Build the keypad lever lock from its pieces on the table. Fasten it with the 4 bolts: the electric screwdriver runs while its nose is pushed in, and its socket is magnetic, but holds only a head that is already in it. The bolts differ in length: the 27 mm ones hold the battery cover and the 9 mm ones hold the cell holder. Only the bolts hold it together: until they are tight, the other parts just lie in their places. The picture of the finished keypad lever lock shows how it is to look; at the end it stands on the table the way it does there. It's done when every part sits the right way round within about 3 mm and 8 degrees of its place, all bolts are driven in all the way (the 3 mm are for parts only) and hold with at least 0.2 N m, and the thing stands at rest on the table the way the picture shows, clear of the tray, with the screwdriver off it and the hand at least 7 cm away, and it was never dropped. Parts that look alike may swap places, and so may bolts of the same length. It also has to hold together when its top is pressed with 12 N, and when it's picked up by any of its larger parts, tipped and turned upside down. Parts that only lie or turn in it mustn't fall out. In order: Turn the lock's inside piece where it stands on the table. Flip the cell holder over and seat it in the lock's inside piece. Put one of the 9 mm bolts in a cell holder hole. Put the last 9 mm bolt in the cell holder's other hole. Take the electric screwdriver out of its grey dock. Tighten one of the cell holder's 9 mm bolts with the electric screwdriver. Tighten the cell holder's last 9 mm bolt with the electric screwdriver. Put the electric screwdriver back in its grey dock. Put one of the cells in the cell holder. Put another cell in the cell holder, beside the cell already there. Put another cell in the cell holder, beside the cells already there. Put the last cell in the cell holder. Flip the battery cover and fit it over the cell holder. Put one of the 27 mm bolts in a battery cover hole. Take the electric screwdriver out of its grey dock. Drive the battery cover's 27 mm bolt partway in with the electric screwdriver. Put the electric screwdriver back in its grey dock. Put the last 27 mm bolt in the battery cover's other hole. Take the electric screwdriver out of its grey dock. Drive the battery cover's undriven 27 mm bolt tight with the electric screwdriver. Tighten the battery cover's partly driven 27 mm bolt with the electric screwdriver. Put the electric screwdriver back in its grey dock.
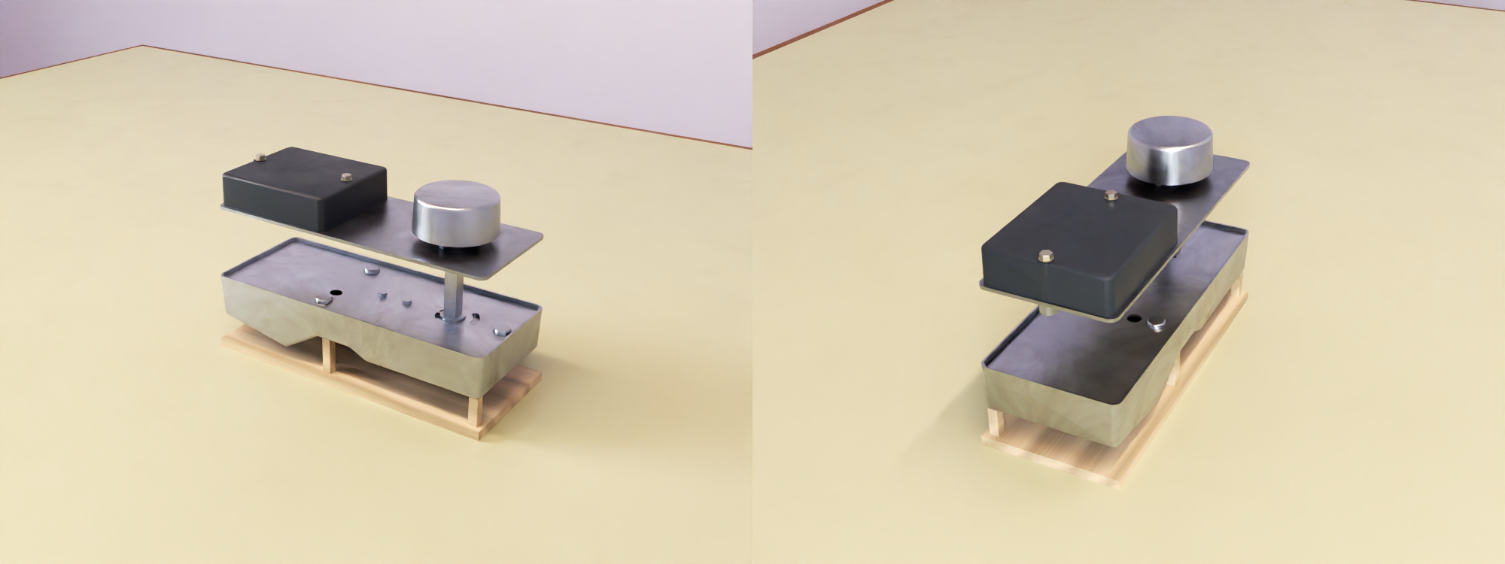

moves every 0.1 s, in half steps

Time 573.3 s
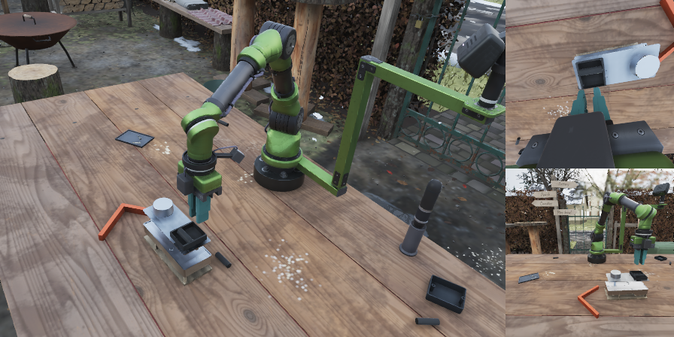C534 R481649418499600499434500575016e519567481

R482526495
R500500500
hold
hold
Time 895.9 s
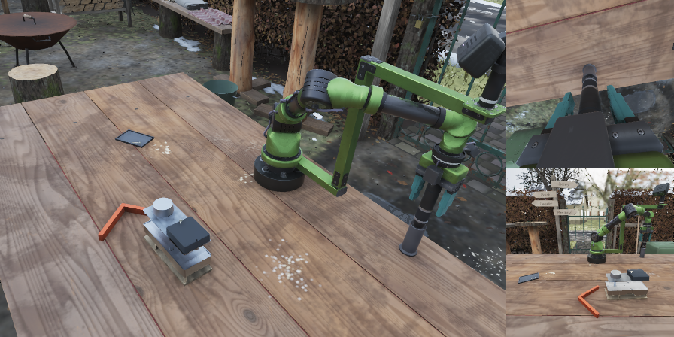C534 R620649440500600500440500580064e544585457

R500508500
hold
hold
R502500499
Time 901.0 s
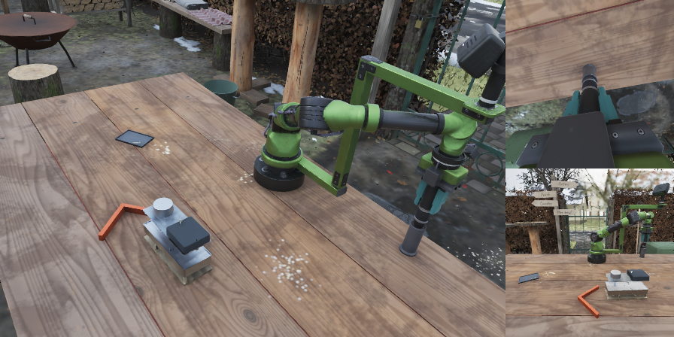C534 R620650440500600501440499580033e543598449

Re503562472
Re506558478
Re509556481
Re510554485
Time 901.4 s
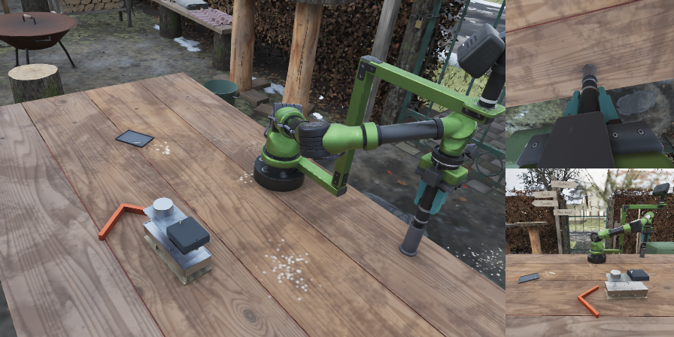C534 R620650440500600501440499580033e544611443

R499500498e513552488
R497496497501500498500e506540492
R493490496503500495500
R490486492504500493500e486512495
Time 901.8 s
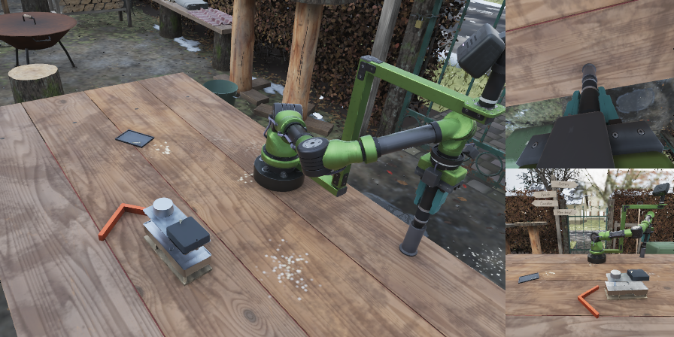C534 R619649440503600503440499580033e545619441

R489486491506500492500
R489486489508500490500
R487486489506500490500
R487486489506500490500
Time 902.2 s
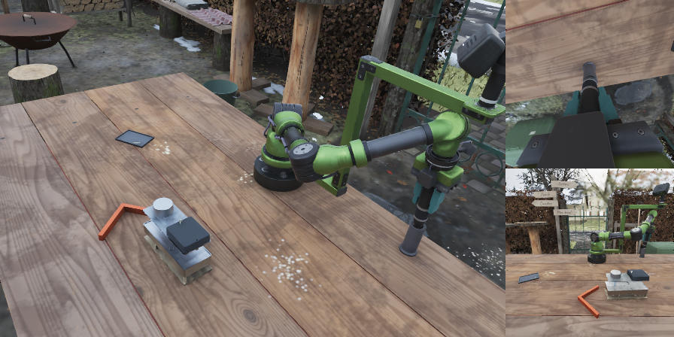C534 R617647438510599508440500580033e541622440

R490486492508498490500
R490486492508500492500
R490486492506500492500
R490486492506500492500
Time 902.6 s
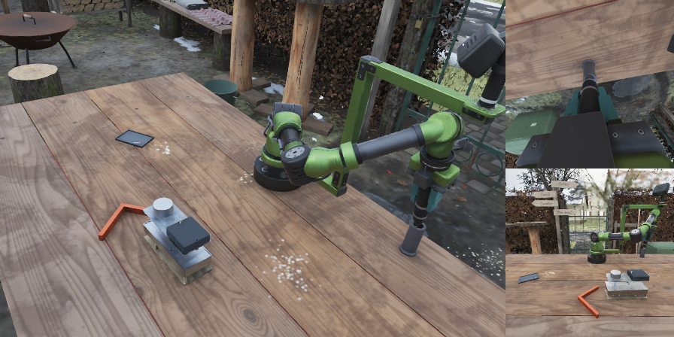C534 R615644436518597515440499580033e537625440

R489484491504500493500
R489484491504500493500
R489484491504500493500
R489482491503500495500
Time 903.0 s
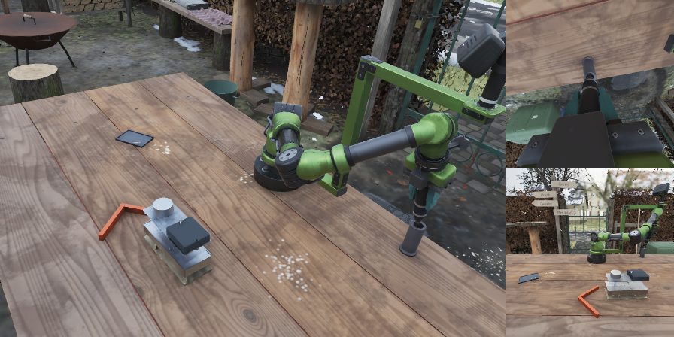C534 R612641434524595519439499580033e534626440

R490478492503500495500
R490474492503500495500
R490468492503500497500
R490464492503500497500e489468505
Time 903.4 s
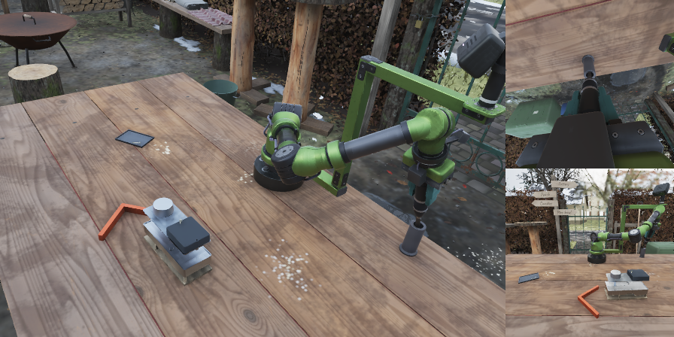C534 R610636433528594522439499580033e532623440

R490464492
R490466492501500498500
R492470494
R495478495
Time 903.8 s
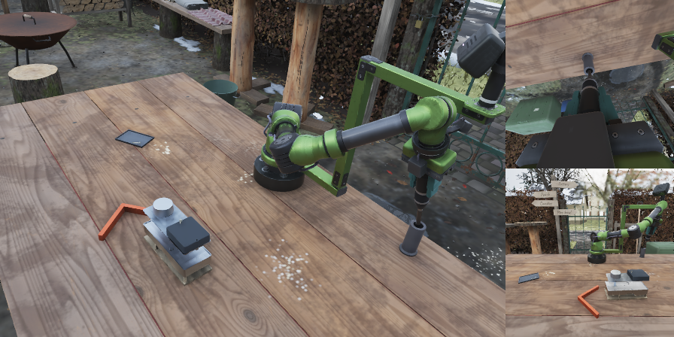C534 R608629431529593523439499580033e530617441

hold
hold
hold
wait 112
R495498497
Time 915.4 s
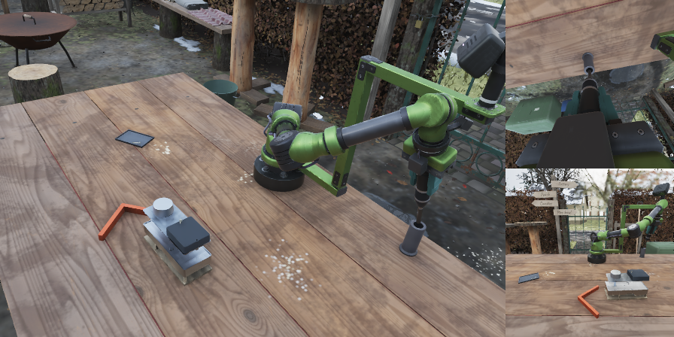C534 R608628431529593523439499580033e530616442

R480496487
R464492475
R447490467
R435488460
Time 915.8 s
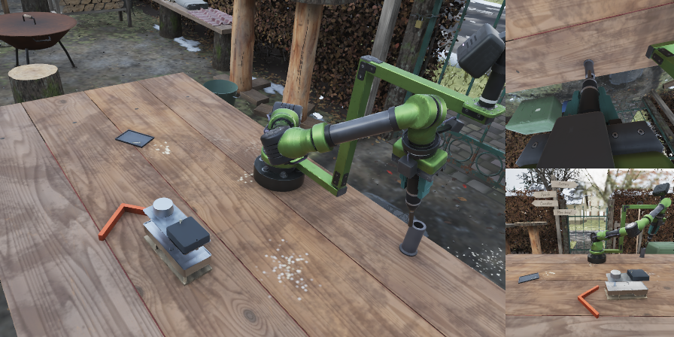C534 R599626425529593523439499580033e525614443

R429486459500504500500
R423484461498508501500
R416480465497514503500
R411476470497522505500
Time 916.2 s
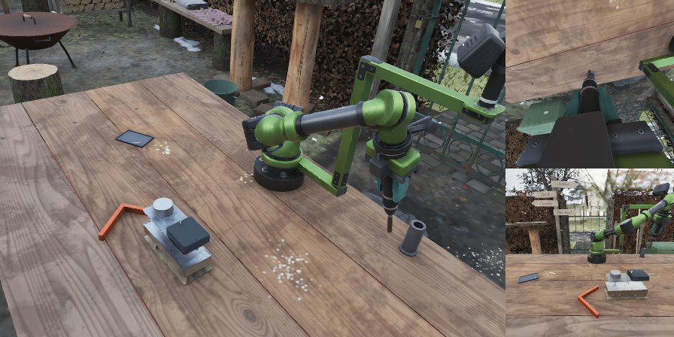C534 R581623417530594519446500584033e513608447

R406472476498528507500
R402468477496534507500
R401468479496536509500
R400468482498536509500
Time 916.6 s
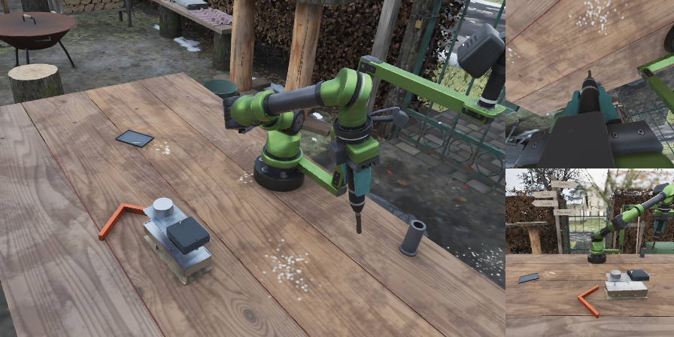C534 R563617413528595510466500594033e501602456

R400470482498536509500
R400472484498536509500
R402474490498536509500
R403478493500536508500
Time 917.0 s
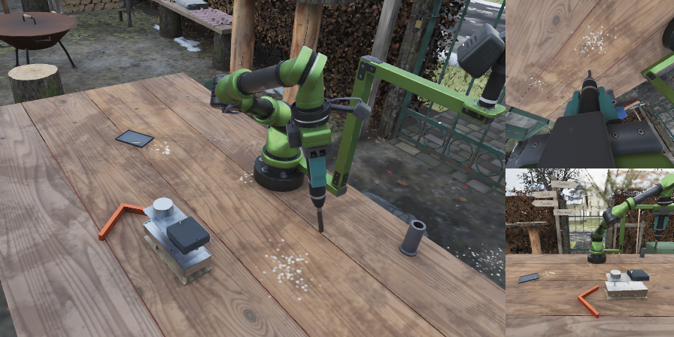C534 R541611409524597502493500600033e493594466

R402482498501536510500
R401484502501536510500
R405486507501536510500
R405490509503536510500
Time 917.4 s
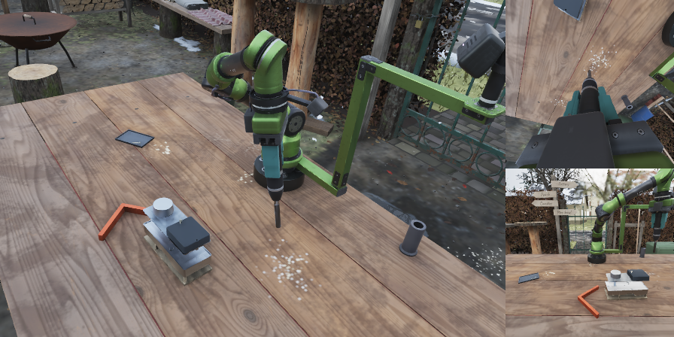C534 R517608410515599497524499597033e488589475

R406494513502534508500
R408496519502534508500
R409498523504534507500e489480542
R411498524504534507500
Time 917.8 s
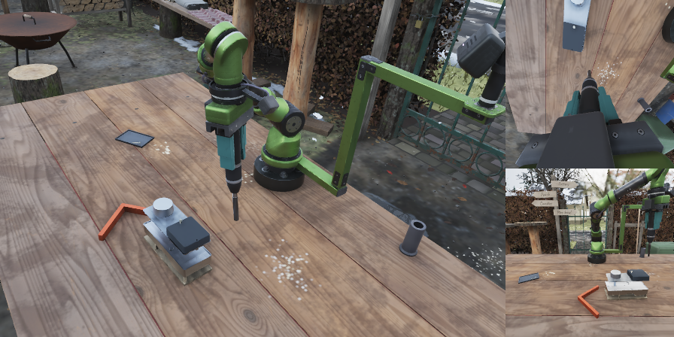C534 R499608413510599496545499589033e484586484

R412500526505534509500
R412500528505532509500
R410500529506532507500
R418506525505530505500
